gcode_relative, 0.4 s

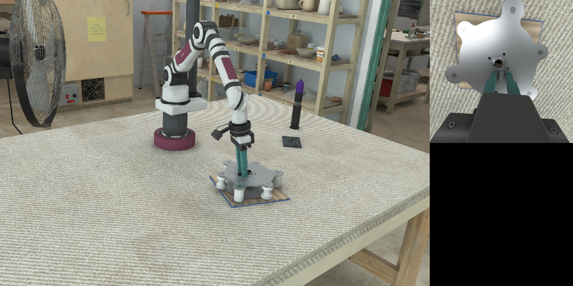R 461 -48 832, 5 14 -99, 94 -34 0, 20. Camera 1332 -920 1419, -70 60 -37, 63 77 6

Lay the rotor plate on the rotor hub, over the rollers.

G91 G1 X-0.4 Y2.3 Z11.6 A-0.2 B0.1 C0.2 S20.4
